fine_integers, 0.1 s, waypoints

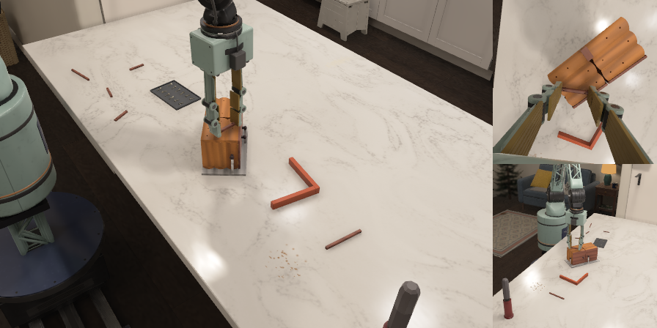R 490 -555 141, 1 0 -100, 99 14 1, 54. Base. Camera -22 -1371 822, 44 62 -65, 82 -58 0
48973,-55520,14091,20620,23629,36,5445,0,0,0

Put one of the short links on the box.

49109,-55493,13690,20594,23660,-39,4974,0,0,0
